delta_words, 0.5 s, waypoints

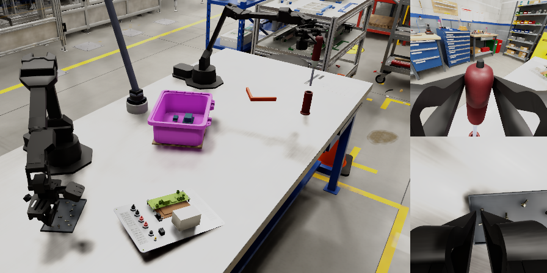R -431 825 853, 0 100 0, 4 0 100, 7. L 508 505 1651, 25 25 -93, -96 -1 -26, 35. Camera 852, 2 52 86, 100 -3 0

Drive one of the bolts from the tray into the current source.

R near 2 tipaway 0 L up 2 tipaway 0 close 10
